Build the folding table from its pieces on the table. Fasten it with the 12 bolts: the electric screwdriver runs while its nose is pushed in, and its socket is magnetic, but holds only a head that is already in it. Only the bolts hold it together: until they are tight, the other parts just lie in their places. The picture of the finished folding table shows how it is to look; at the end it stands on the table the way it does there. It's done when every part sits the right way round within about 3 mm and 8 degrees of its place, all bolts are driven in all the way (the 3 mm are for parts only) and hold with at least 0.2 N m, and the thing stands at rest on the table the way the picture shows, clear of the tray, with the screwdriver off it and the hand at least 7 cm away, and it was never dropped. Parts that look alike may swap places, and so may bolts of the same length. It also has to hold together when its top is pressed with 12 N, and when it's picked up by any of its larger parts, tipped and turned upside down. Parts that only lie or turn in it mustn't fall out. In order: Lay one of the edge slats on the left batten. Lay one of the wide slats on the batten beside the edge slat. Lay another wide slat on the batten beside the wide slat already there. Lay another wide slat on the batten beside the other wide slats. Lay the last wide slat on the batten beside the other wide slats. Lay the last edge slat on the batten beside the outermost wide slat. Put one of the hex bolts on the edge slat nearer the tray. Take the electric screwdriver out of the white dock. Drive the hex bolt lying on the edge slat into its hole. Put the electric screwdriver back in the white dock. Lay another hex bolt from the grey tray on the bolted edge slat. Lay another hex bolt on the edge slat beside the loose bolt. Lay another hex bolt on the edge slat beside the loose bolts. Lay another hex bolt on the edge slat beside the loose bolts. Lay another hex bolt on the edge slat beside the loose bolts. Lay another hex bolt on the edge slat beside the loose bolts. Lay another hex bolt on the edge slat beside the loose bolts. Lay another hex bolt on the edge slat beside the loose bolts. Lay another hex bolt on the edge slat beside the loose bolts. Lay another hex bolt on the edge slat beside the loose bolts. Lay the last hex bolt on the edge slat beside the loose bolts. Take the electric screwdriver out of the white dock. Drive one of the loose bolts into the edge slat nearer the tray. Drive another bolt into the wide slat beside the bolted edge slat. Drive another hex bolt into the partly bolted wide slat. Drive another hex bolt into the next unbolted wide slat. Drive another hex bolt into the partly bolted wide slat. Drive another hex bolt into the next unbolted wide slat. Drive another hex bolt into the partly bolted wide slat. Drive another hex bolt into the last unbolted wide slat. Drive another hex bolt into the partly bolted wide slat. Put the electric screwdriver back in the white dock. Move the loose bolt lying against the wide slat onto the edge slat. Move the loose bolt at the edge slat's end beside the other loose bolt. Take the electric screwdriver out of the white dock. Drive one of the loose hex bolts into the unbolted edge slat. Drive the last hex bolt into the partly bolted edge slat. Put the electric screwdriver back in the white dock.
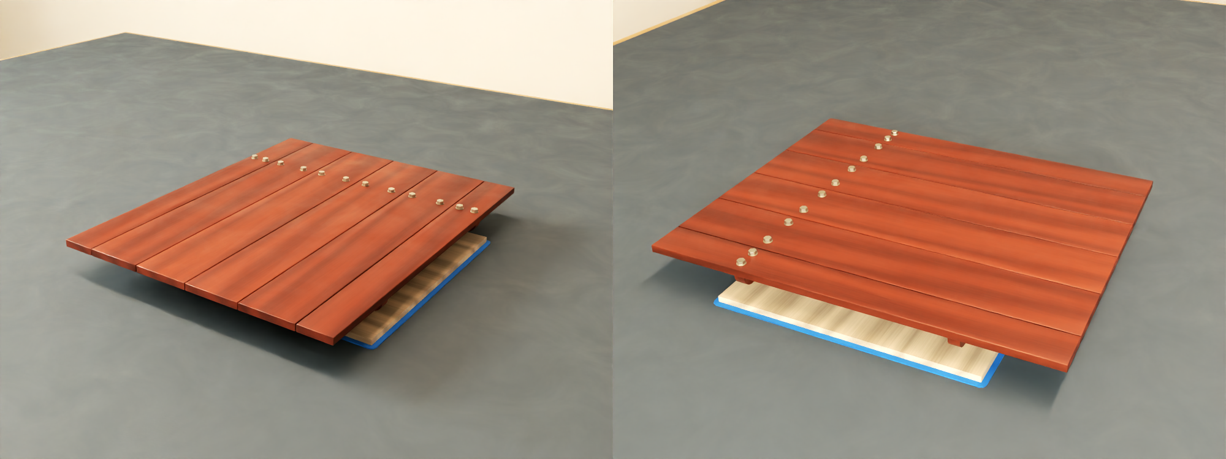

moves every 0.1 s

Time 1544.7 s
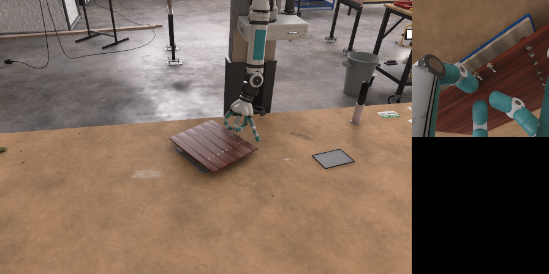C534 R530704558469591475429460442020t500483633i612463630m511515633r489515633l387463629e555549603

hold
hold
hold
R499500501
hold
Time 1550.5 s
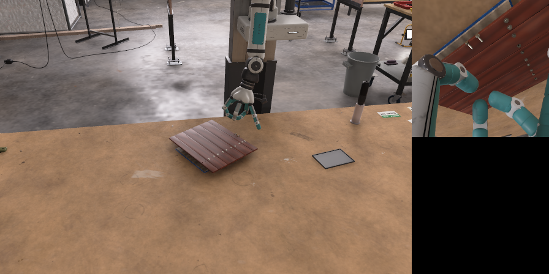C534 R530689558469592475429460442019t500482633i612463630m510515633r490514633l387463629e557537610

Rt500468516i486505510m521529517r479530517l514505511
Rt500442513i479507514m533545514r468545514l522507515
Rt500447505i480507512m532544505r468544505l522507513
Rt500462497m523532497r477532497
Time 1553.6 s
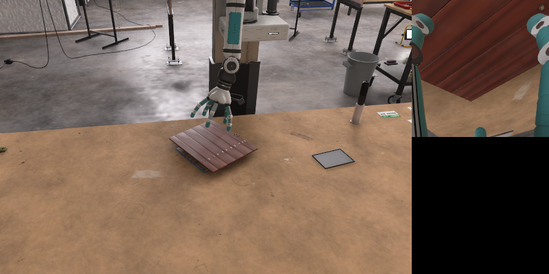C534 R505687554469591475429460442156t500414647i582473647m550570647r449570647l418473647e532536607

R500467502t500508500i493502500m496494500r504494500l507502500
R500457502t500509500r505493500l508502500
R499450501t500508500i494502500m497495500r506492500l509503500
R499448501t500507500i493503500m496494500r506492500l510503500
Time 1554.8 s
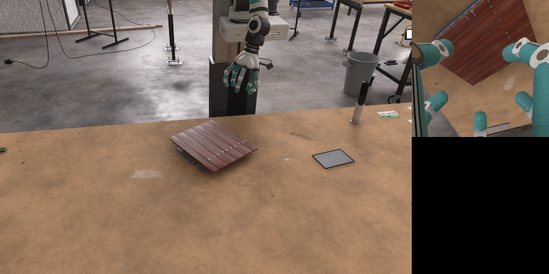C534 R536651562472594479427465441092t500442647i548484647m532543647r470541647l453485647e548509634

R550499513503500497500t500508500i495502500m493491500r503496500l505502500
R550500513503500497500t500509499i495502499m497496499r503495499l504501499
R550501514502500497500t500510499i496501499m497496499r502497499
R550501513502501497500t500503500i494502499m496495499r504494499l507502499
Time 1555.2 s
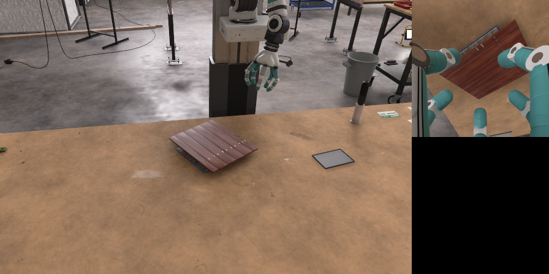C534 R558651568475595482426470440074t500453646i542486646m526536646r474535647l458486646e556509636

R549501512503501497500t500512498i480506495m487482494r513483494l520507494
R549500511503500497500t500523492i466511485m479471485r521472485l533511485
R549499513502500497500t500502500i505499501m503504501r497505501l494498501
R550499515502500497500t500492503i517495506r489515506
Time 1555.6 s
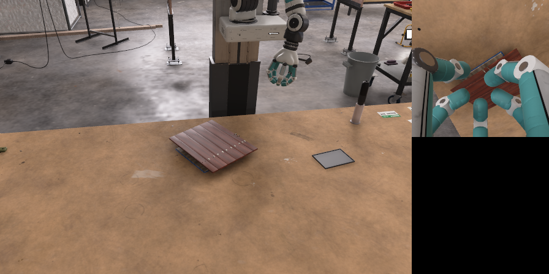C534 R579651573478597485425474440044t500464644i526492642m516522642r484522642l474492642e565510637

R550499515503500497500
R550499513503500496500
R550499512503501496500m502503501l497499501
R549499512503501497500
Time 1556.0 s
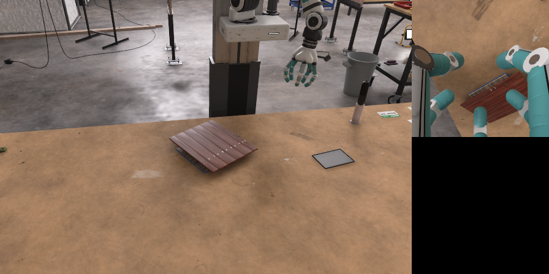C534 R602651579482598490423480439069t500457647i541487647m525534646r475534647l459487646e573512639

R550499512502500497500
R550499513502500497500
R550499513503500497500
R550499512503500497500
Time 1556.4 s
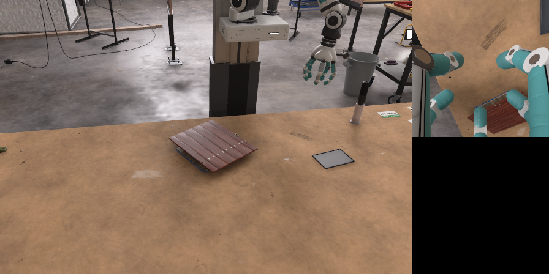C534 R624651584485599493423484439070t500457647i541487647m525535647r475535647l459487647e582515639

R549499511502500497500
R549499511502501497500
R549499513502501497500
R549499514503500497500
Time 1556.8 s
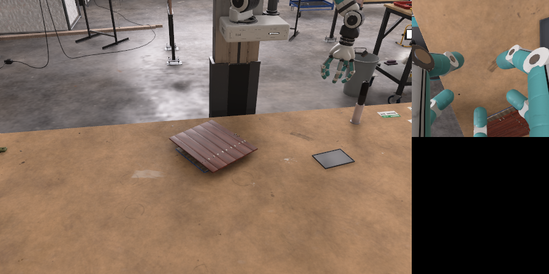C534 R645651589488599496422489439070t500457647i541487647m525535647r475535647l459487647e592521640

R550499514503500497500
R550499513502500497500
R551499513502500497500
R551498513503500497500
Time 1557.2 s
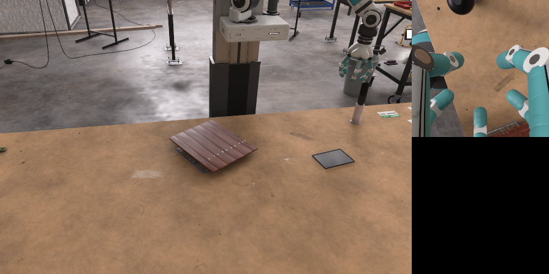C534 R668651595492600500421493438070t500457647i541487647m525535647r475535647l459487647e602529641

R549498513503500497500
R545498512502501497500
R535498510
R524499507501500498500
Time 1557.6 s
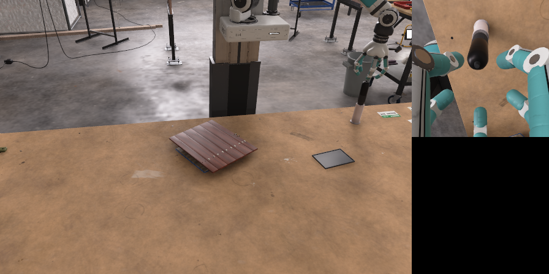C534 R686651599494600503421497439070t500457647i541487647m525535647r475535647l459487647e611538641

R512499504
R503499502
hold
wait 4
R498500501
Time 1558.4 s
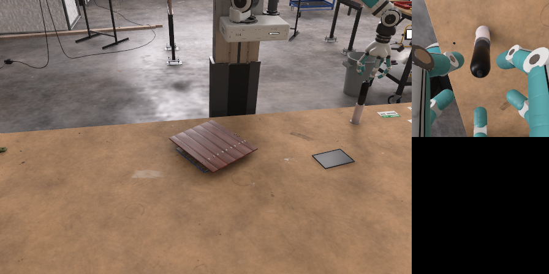C534 R688651600495600504421498439070t500457647i541487647m525535647r475535647l459487647e612540641

R498507502
R497515502499500499500
R498524502
R498530502
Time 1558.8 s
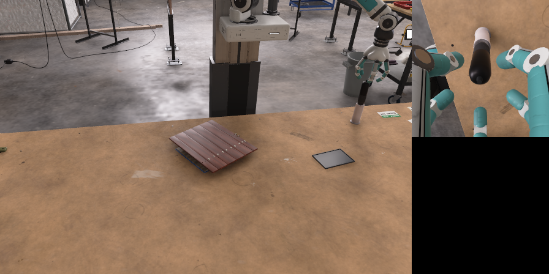C534 R687657600496600503421499439070t500457647i541487647m525535647r475535647l459487647e613542641

R499534502500500499500
R498535502
R498534501
R499531501
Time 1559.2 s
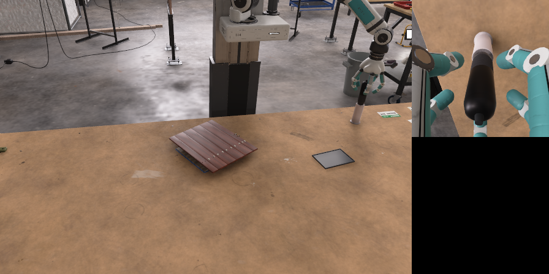C534 R687673601496600503421499439070t500457647i541487647m525535647r475535647l459487647e617550639

R499525501
R499518501
R499509501
R499501501
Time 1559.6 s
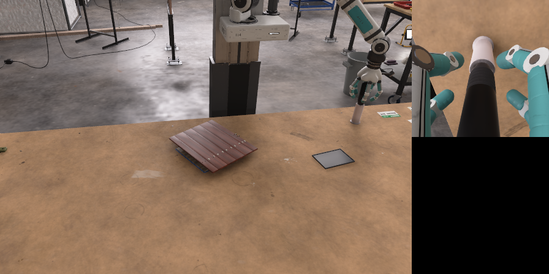C534 R687681601496600503421499439070t500457647i541487647m525535647r475535647l459487647e619556638

hold
hold
hold
R499500500
R499502500
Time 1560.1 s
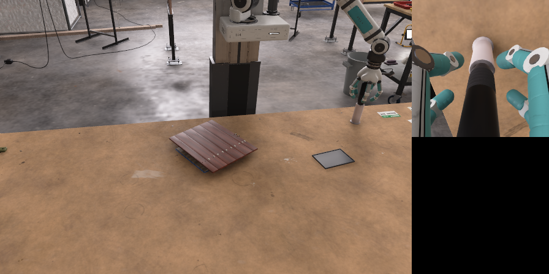C534 R687681600497600503421499439070t500457647i541487647m525535647r475535647l459487647e619556638

R499504501
R499505501
R499505501
R499504501
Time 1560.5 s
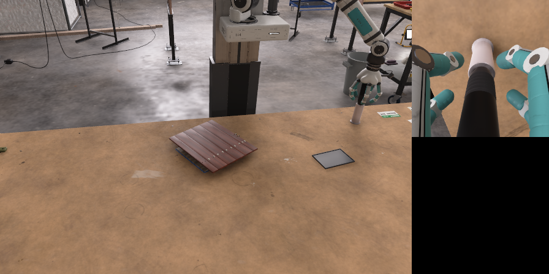C534 R688684600497600503421499439070t500457647i541487647m525535647r475535647l459487647e619557638

R498505501
R498505501
R498498501
hold
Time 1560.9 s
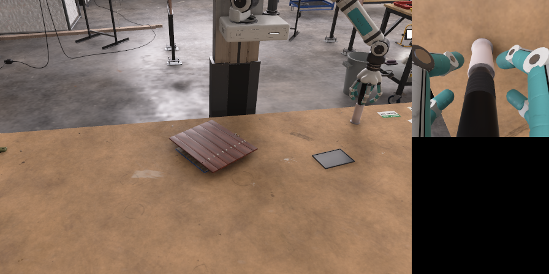C534 R688683600497600503421499439070t500457647i541487647m525535647r475535647l459487647e619558638

hold
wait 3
Rt500501500i498500500m499499500r501499500l501500500
R498500501t500504500i495501500m497496500r503496500l504501500
Rt500508500i492502500m495494500r505493500l508503500
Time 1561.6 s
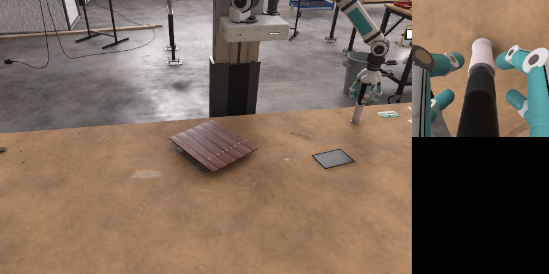C534 R687684600497600503421499439067t500458647i539487647m524533647r476533647l460487647e619557638

Rt500510500i490503500m494492500r506491500l510503500
Rt500511500i489504500m494491500r507491500l511504500
Rt500511500i489504500m493491500r507491500l511504500
Rt500511500i489504500m493490500r507491500l511504500
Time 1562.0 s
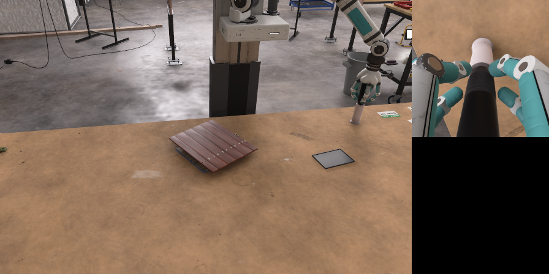C534 R687684600497600503421499439041t500472647i527491647m517524647r483523647l472491647e619557638

Rt500511500i489504500m493490500r507490500l511504500
Rt500511500i489504499m493490499r507490499l511503499
Rt500507496i488504493m494491494r507491493l510503494
Rt500516489i476508483m486480484r515480483l523507484
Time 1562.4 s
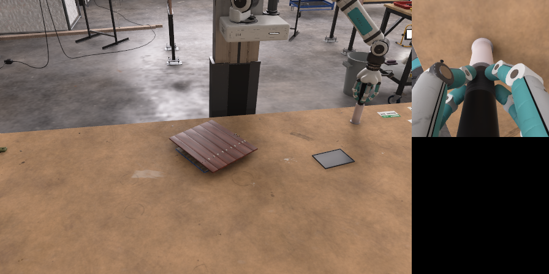C534 R687683600497600503421499439029t500478649i522493649m513519649r487518649l479493648e619557638

Rt500524483i466511473m480471474r521471473l533510475
Rt500524484i466511474m480472475l532511476
hold
Rt500523485i467511475
hold
R498498501m480473476
R498493501
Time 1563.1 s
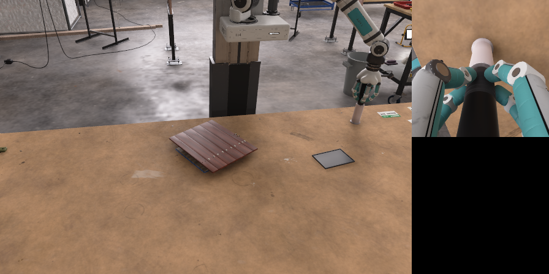C534 R687684600497600503421499439027t500479646i521493647m513518646r487518647l480493646e619557638

R498485501500500501500
R499477501
R500471500500500501500
R499464500
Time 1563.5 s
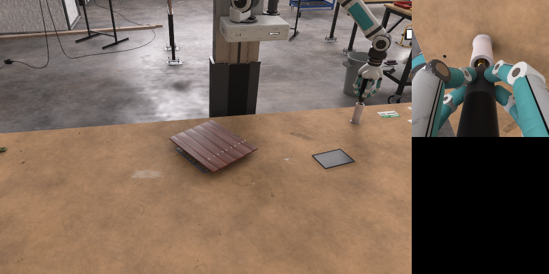C534 R687676600495600503421498439027t500479646i521493647m513518646r487518647l480493646e618553639

R498459501
R497455501
R497454500
R498461500
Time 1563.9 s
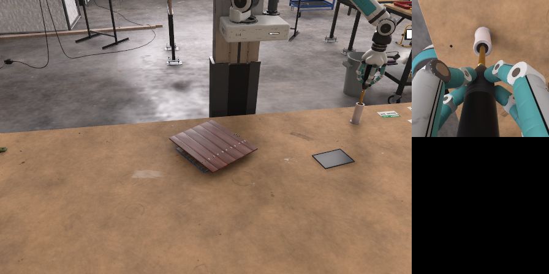C534 R687659600495600503421498439027t500479646i521493647m513518646r487518647l480493646e613542641

R500472501
R500484501
hold
hold
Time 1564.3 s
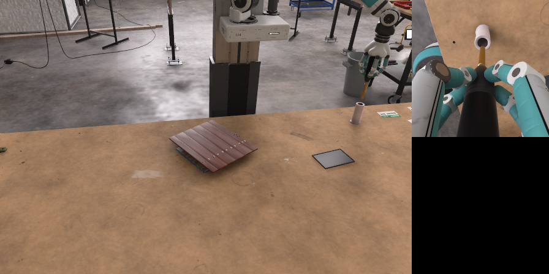C534 R687651600495600503421498439027t500479646i521493647m513518646r487518647l480493646e611539642

hold
hold
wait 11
R495498500500501500500l531512477
R487498498500504500500
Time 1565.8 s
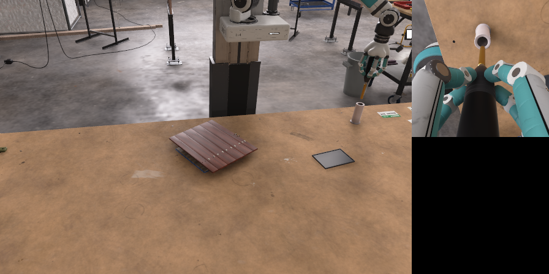C534 R686651600495600503420498440027t500479646i520493647m513518646r487518647l480494646e611539642

R475498495500508499500
R463498491500511499500l531511477
R454497489500514500500
R449497487499516500500
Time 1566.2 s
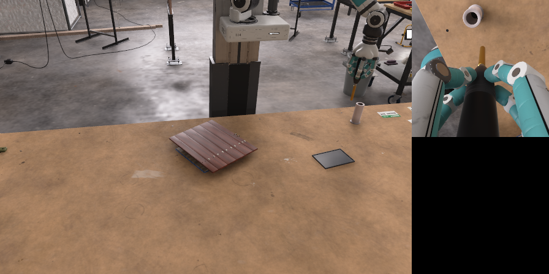C534 R670651596496600504411499455027t500479646i520493647m513518646r487518647l480494646e604531640

R448498487499516500500
R448499488500516500500r521472475
R449499489500517500500
R448498488499517500500
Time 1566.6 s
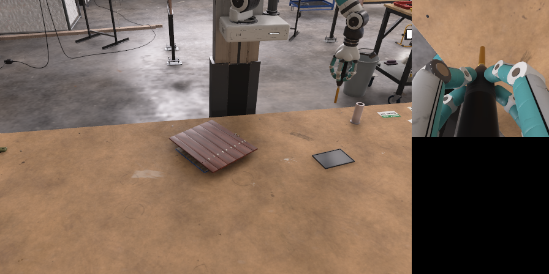C534 R648652590498600504402499479027t500479646i520493647m513518646r487518647l480494646e593523638

R448497487499516500500
R448498487500516500500
R448499487500516501500
R448498488500517501500
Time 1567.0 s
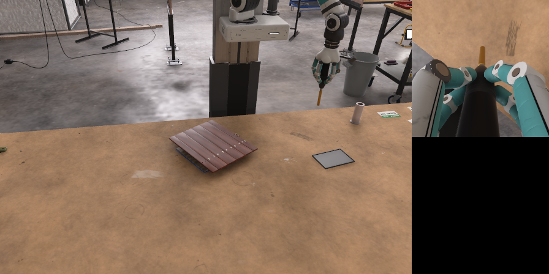C534 R626652584499600504400499502027t500479646i520493647m513518646r487518647l480494646e582517636

R449497489500517500500i467511476
R447497489500516500500
R446498488500516500500
R447498487500516500500m479473476
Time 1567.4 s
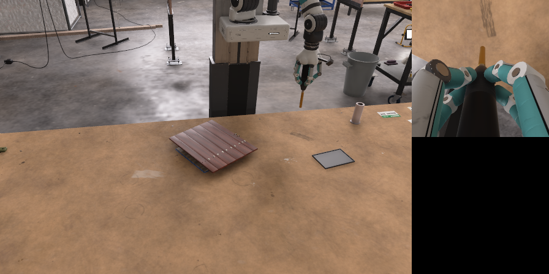C534 R604651578501600505404500527027t500479646i520493647m513518646r487518647l480494646e571513635

R448498486500516501500t500522486
R449498487500516501500
R450498487500517500500
R449499488500517500500
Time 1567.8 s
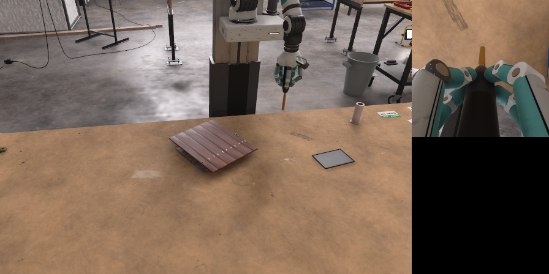C534 R583651572502600505413500550027t500479646i520493647m513518646r487518647l480494646e562512633

R448499488500516501500
R448499488500516501500
R447498487500516500500
R447498487501516500500
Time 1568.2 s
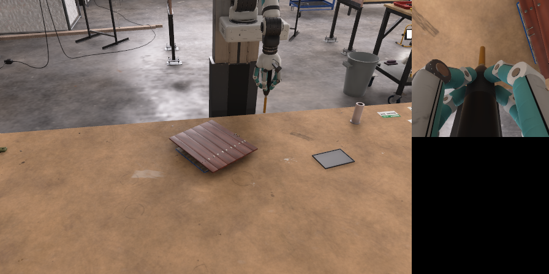C534 R561652566504600505427500569027t500479646i520493647m513518646r487518647l480494646e552512630

R447498487501517501500
R448498486500517501500
R448498486500516501500
R447499487501516500500
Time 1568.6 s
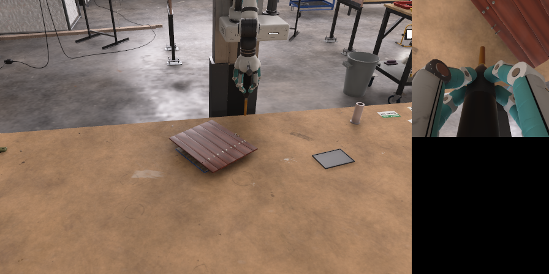C534 R539652560504600505446498584027t500479646i520493647m513518646r487518647l480494646e543514627

R448501487501516500500
R453506488501515501500
R467511492499505502500
R489515500496487503500i468512476
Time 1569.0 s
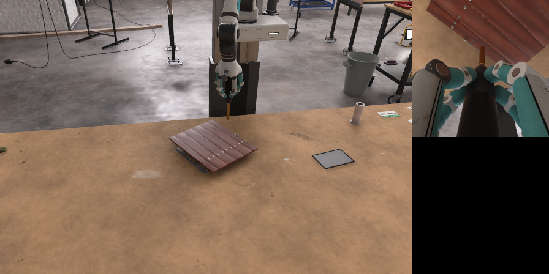C534 R522656555505600504458498591027t500479646i520493647m513518646r487518647l480494646e534519622

R506514506494471505500
R513509509494462507500
R513504509495459508500
R512502509496459509500l531512477
